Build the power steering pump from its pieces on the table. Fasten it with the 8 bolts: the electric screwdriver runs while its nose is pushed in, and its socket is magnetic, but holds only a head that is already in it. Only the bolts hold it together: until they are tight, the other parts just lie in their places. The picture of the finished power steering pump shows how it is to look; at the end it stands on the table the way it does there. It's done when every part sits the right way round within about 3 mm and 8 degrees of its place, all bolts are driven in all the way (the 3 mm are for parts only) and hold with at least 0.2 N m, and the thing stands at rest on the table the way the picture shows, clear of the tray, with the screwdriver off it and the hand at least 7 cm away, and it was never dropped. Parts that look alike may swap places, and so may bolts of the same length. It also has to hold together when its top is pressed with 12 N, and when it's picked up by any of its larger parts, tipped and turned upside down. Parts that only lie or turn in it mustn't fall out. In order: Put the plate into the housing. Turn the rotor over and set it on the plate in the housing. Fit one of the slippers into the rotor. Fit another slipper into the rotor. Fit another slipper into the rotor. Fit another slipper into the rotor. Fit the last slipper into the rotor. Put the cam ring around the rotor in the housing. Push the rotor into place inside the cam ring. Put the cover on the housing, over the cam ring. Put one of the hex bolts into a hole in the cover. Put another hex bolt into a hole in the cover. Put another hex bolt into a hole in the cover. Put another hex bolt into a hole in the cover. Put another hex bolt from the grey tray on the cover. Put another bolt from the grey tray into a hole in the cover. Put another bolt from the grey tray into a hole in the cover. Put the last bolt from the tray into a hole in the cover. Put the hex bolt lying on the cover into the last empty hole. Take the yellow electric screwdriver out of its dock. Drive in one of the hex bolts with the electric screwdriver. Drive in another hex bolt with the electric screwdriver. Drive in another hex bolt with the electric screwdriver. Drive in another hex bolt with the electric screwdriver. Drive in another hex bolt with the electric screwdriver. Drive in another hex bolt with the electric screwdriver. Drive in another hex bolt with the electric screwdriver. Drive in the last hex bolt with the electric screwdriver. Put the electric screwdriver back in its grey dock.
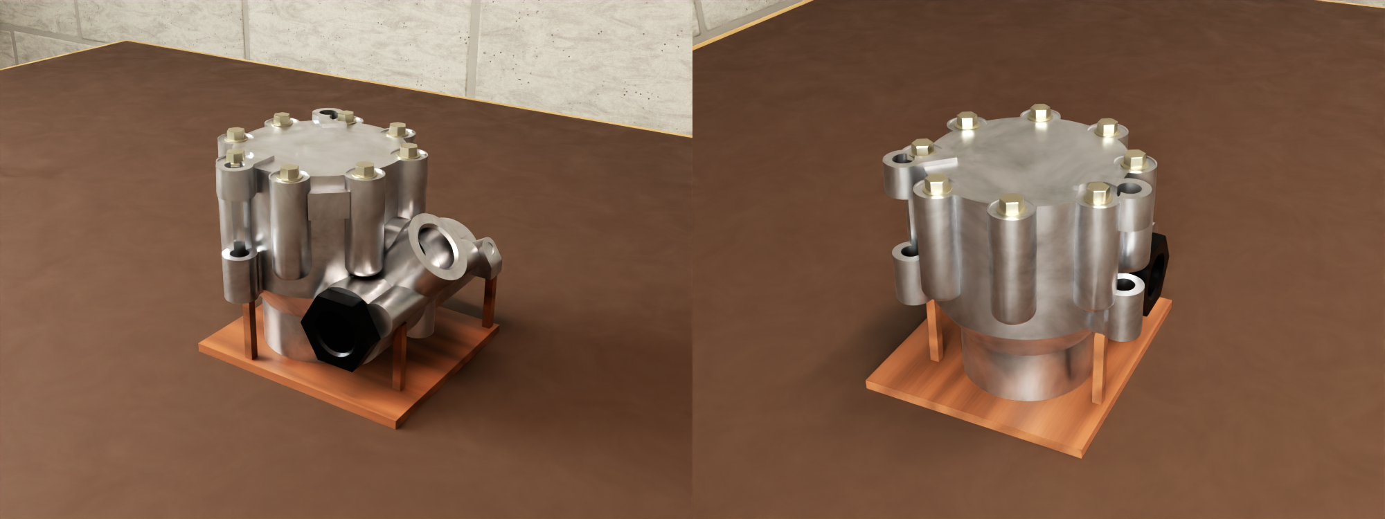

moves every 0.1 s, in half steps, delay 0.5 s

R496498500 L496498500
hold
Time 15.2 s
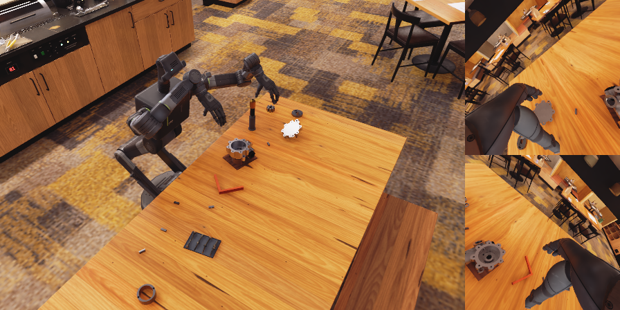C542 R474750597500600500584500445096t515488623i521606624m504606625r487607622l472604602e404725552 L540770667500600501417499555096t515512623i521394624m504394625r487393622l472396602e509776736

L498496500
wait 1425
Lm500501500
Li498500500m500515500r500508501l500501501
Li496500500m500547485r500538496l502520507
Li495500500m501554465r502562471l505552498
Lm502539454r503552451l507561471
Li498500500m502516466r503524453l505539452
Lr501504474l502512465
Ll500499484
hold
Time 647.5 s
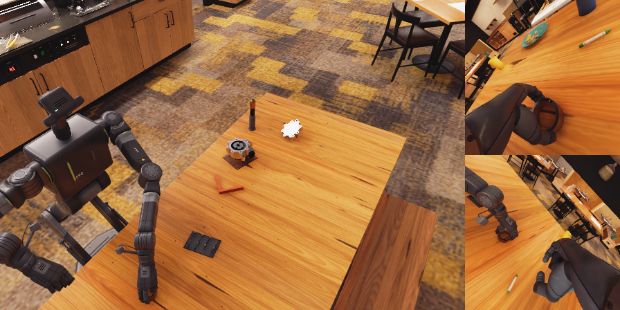C542 R355767394500600500598500478011t517529606i517565608m506544574r490540566l479539560e258742412 L407835421500600500494500600069t515497625i524413626m506413625r490459558l479460553e404773522

hold
hold
hold
hold
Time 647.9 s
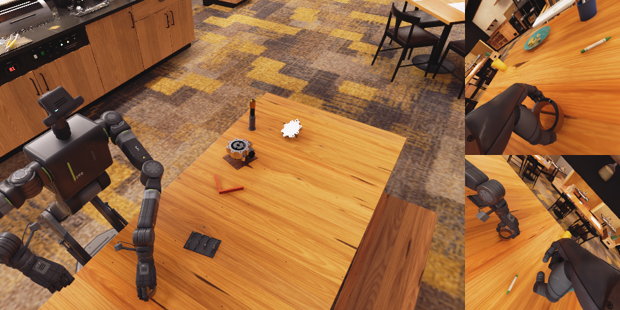C542 R355767394500600500598500478011t517529606i517565608m506544574r490540566l479539560e258742412 L407827421500600500494500600069t515497625i524413626m506413625r490458557l478459551e407768523

hold
hold
hold
hold
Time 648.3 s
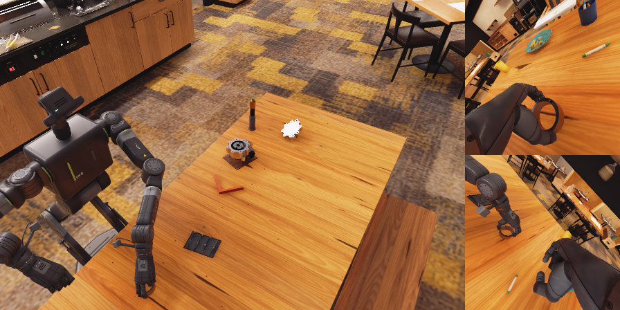C542 R355767394500600500598500478011t517529606i517565608m506544574r490540566l479539560e258742412 L407824421500600500494500600069t515497625i524413626m506413625r490457556l478458551e408767523

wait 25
Lt500482499
hold
hold
hold
hold
hold
hold
hold
hold
hold
hold
hold
Lt501482500
hold
hold
hold
hold
hold
hold
hold
hold
hold
L498486502
L498462504
L503442512500496500500
L516436537504486500500
L529442561508476502500e550466542
L538452578510470502500
L542460584510468502500
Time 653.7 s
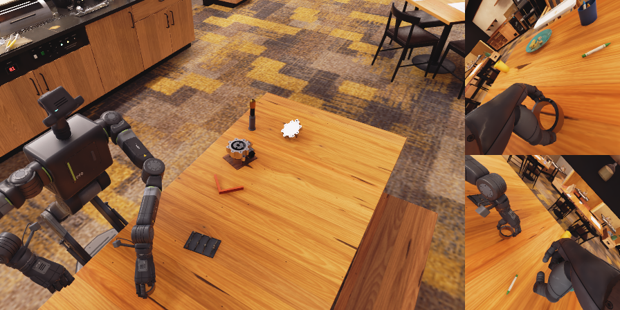C542 R355767394500600500598500478011t517529606i517565608m506544574r490540566l479539560e258742412 L407823421500600500494500600069t514497625i524413626m506413625r490457556l478458551e408766523

L544464586510466502500
L544462588510466502500t502482500e539472558
L542462588512466503500
L542462588512466503500
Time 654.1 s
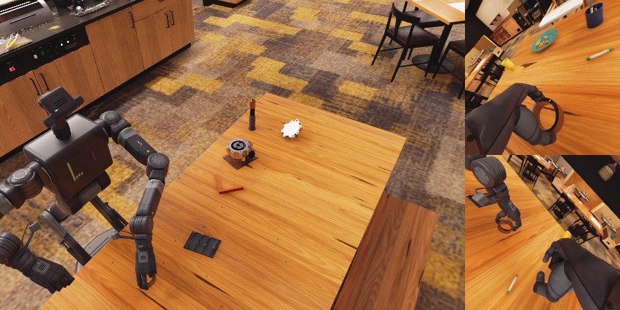C542 R355767394500600500598500478011t517529606i517565608m506544574r490540566l479539560e258743412 L411812428499600503483497598069t514497625i524413626m506413625r490457556l478458551e418760531

L542466590512464505500t501482500m500509499
L544470590510464502500e527478559
L544478592508464502500t500482500
L544486594508462502500
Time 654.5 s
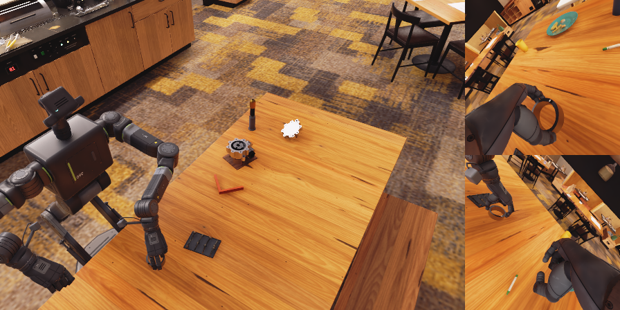C542 R355767394500600500598500478011t517529606i517565608m506544574r490540566l479539560e258742412 L419806445497600508462491592069t515497625i524413626m506413625r490457556l478458551e426756543

L542490594508462502500
L544494596508462502500e513490563
L546498594508462502500
L546496592508462502500
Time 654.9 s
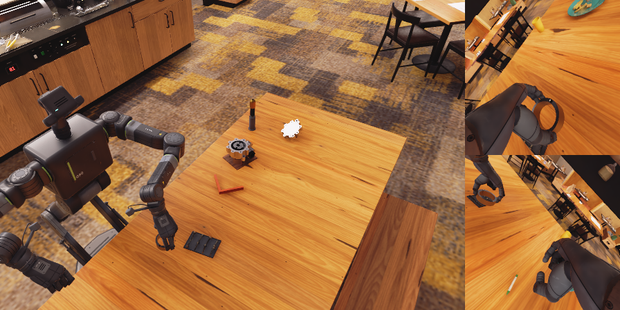C542 R355767394500600500598500478011t517529606i517565608m506544574r490540566l479539560e258742412 L427800462492599514441484579069t515497625i524413626m506413625r490457556l478458551e431752556

L546496592508462502500
L546494590506462502500e505492560
L548498592506460500500
L548498594508462500500t500482499
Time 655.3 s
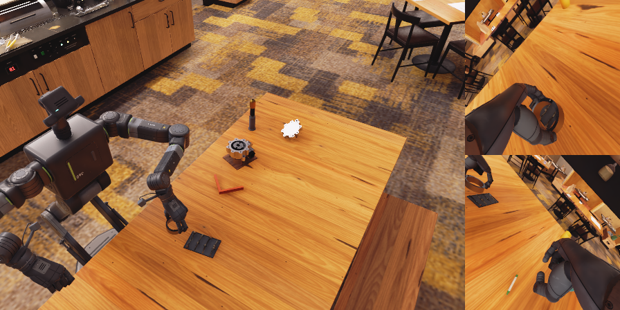C542 R355767394500600500598500478011t517529606i517565608m506544574r490540566l479539560e258742412 L436799480487598515423480561069t515497625i524413626m506413625r490457556l478458551e434751569

L548496594508462500500
L546494594506462502500e493492558
L544496594506462502500
L546496594506462500500
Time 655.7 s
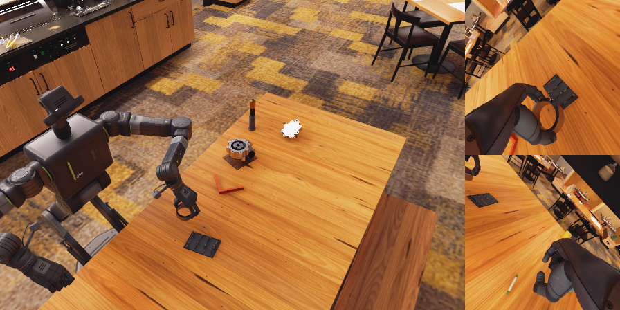C542 R355767394500600500598500478011t517529606i517565608m506544574r490540566l479539560e258743412 L444799498481597515410477538069t515496625i524413626m506413625r490457556l478458551e435750582

L544498594506460498500
L544494594506460498500
L542494594504460498500e488490551
L542496594504460498500i500509500
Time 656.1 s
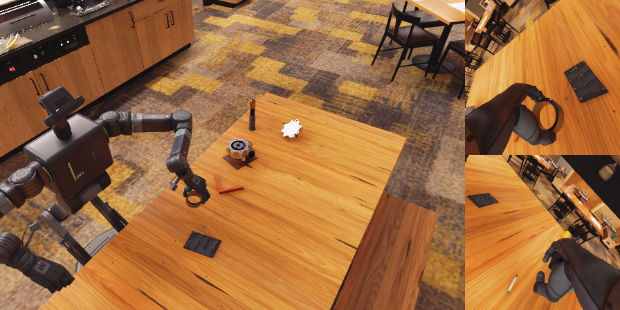C542 R355767394500600500598500478011t517529606i517565608m506544574r490540566l479539560e258742412 L454799516477596514404475512069t515496625i524413626m506413625r490457556l478458551e434749593

L540494594504460498500
L540494592504460498500
L542496592504460498500
L542496592506460498500
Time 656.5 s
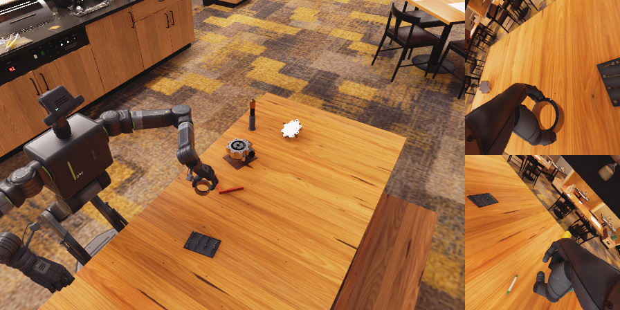C542 R355767394500600500598500478011t517529606i517565608m506544574r490540566l479539560e258742412 L462799534474596511404476485068t515496625i524413626m506413625r490457556l478458551e432749604

L544496592506462498500i498509500m500510499e487492527
L544496590504462498500
L544496590504460498500
L542498592504460498500
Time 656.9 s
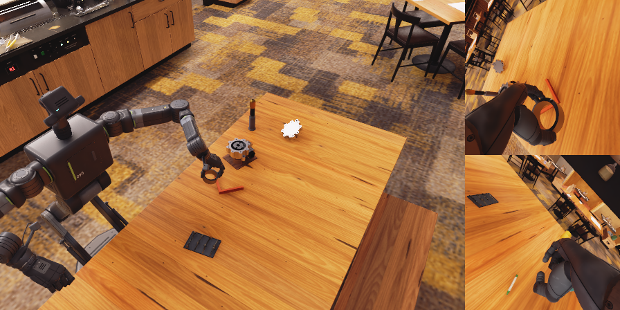C542 R355767394500600500598500478011t517529606i517565608m506544574r490540566l479539560e258742412 L471799551473596506412477459068t515496625i525413626m506413625r490457556l478458551e429748612

L542498592504460498500
L542496592506460498500
L542496592506460496500
L542494590506460496500
